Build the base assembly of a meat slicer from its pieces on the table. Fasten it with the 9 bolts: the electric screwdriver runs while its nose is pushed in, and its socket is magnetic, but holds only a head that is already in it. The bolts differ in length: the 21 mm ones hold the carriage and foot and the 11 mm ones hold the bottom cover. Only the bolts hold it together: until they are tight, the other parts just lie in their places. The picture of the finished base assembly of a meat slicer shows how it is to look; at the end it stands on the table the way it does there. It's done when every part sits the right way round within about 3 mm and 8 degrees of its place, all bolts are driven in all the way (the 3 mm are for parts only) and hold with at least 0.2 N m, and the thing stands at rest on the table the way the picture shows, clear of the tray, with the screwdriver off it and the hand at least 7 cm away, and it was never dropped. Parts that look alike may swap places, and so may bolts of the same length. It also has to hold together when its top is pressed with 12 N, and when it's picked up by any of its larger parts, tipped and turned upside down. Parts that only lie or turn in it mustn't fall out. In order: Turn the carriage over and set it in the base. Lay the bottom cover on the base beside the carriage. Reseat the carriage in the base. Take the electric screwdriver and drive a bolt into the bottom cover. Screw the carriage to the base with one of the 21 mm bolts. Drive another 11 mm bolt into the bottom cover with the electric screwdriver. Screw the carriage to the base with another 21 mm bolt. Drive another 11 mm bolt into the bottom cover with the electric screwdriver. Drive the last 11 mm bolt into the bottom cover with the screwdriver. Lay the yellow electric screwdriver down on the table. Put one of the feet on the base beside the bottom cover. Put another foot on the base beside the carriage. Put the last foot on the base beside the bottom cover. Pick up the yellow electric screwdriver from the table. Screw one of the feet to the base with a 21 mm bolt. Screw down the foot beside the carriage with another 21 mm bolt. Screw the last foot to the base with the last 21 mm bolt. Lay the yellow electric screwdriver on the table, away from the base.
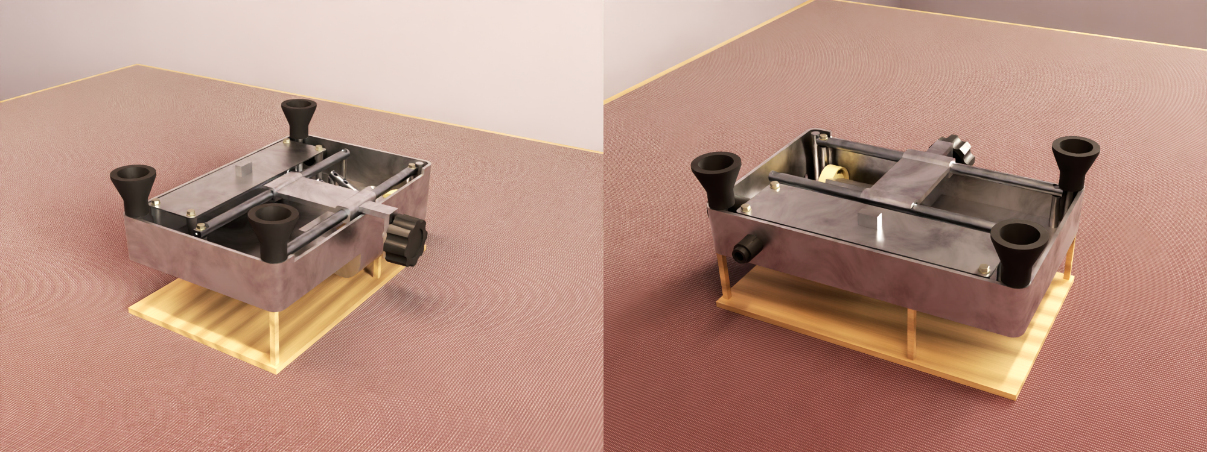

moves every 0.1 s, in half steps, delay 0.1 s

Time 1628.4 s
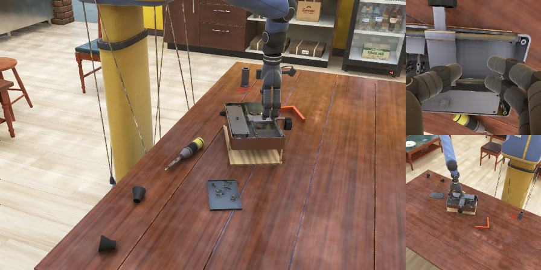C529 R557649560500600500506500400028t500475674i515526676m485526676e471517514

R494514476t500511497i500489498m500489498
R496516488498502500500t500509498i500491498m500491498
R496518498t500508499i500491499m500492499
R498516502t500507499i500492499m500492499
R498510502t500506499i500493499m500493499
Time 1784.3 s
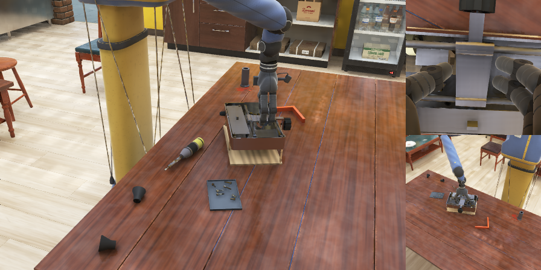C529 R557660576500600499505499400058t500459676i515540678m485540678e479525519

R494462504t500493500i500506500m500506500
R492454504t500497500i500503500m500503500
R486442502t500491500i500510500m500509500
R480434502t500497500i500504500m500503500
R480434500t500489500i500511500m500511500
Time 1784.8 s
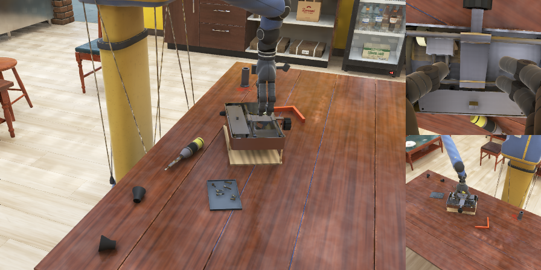C529 R554648576501600499505499400072t500452676i515547678m485547678e476520516

R484442498t500497500i500503500m500503500e484468490
R490454498t500490500i500510500m500511500
R490466498t500485500i500516500m500516500
R494480500t500479500i500522500m500523500
R498490502500500502500t500474500i500521500m500521500
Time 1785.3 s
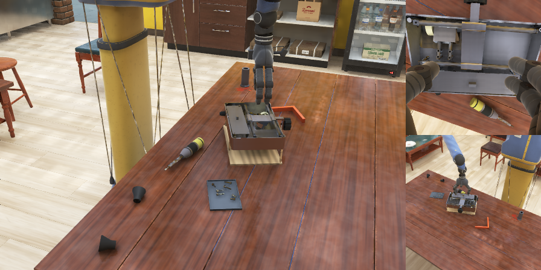C529 R551636575501600499505499400102t500437677i515562678m485562679e471513514

Rt500480500i500520500m500520499
R498498504i500512500
Ri500507500
Rm500502500
Rt500499500
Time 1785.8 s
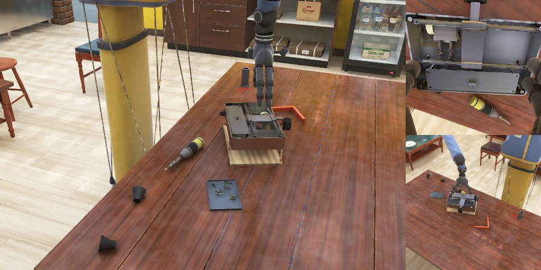C529 R551636575500600499505499400149t500413677i515585678m485585678e471512514

hold
hold
hold
hold
hold
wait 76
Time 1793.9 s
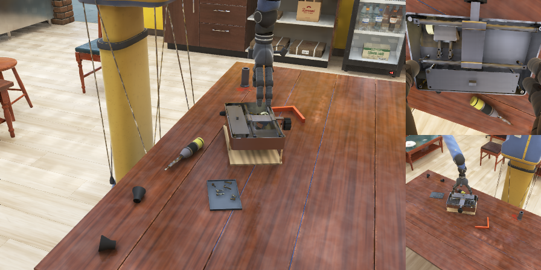C529 R551636575500600499505499400150t500412677i515585678m485585678e471512514

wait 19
Rt500501500m500499500
R498496502500504500500t500503501i500498501m500498501
R496494500500514500500t500506501i500496501m500495501
R490494498500524500500t500510503i500492502m500492502
R486492498500530500500t500514504i500489503m500489503
R484492498500534500500t500514503i500489503m500489503
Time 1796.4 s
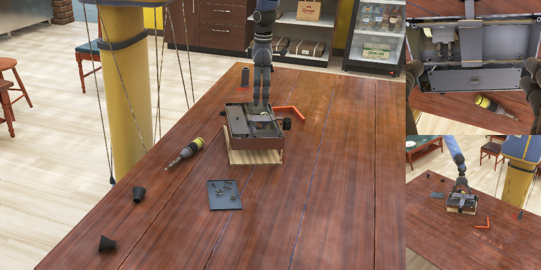C529 R549635574500600500492500400137t500420679i515580680m485580679e470512513

R486492498500538500500t500513502i500489502m500490502
R486492498498538500500t500509500
R484490498498536500500t500510500i500492500m500492500
R484490498500536500500t500504499i500496499m500496499
R484492498500538500500t500502498i500497498m500496498e478494494
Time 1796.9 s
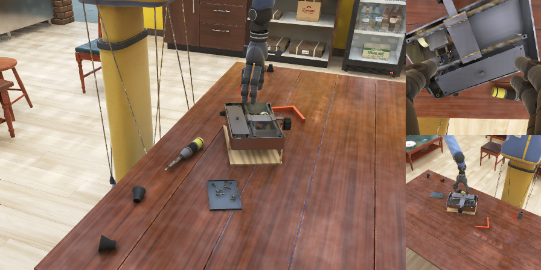C529 R545633573500600499459499409106t500438681i515566682m485566682e465513512

R482492498500538500500t500484495i500510496m500510496
R482492498500536500500t500486496i500508497m500508497
R482494498500538500500i500508498m500508498
R484494498500538500500t500499499i500500499m500500499
R484496500500536500500t500501500i500499500m500499500
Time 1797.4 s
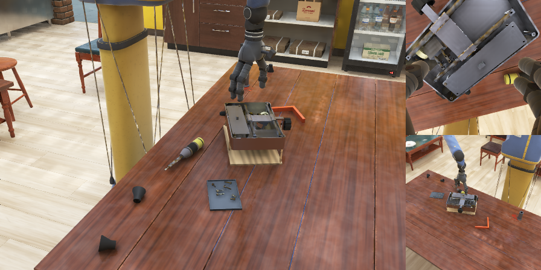C529 R541632572499600500429500429124t500425677i515573678m485572678e460512511

R484498500500536500500t500503500i500497500m500498500
R482500498500538500500
R482498496500538500500t500501500i500499500
R484498496498536500500t500501500i500499500m500498500e482496496
R484500496498536500500t500507501i500494501m500494501
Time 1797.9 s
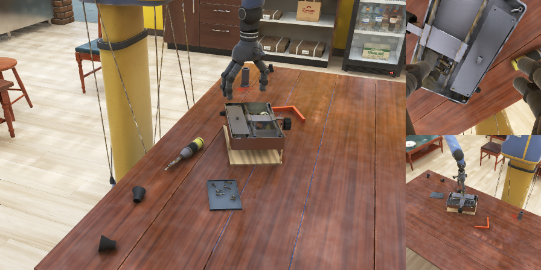C529 R537632570499600500409500458120t500428677i515570678m485571678e455513511

R484502498500538500500t500514501i500489501m500489501
R482500498500538500500t500522501i500483501m500483501
R482498498500536500500t500516500i500488500m500487500
R482498498500536500500t500513499i500489499m500488499
R484498498500536500500t500488499i500507499m500507499
